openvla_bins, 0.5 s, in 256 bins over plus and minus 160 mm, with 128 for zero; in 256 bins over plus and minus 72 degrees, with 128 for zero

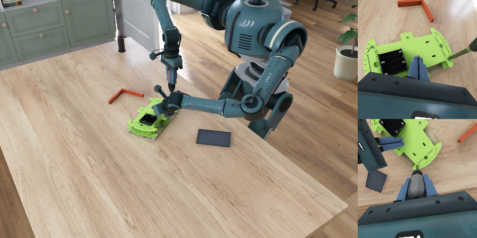R -33 -180 1586, 0 80 61, -55 -51 66, 32. L -93 -36 1586, -39 18 90, 83 -35 43, 2. Base. Camera 1017, 0 -79 -61

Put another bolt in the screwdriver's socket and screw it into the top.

129 129 128 128 128 128 1 127 136 134 128 128 128 0 128 128 128
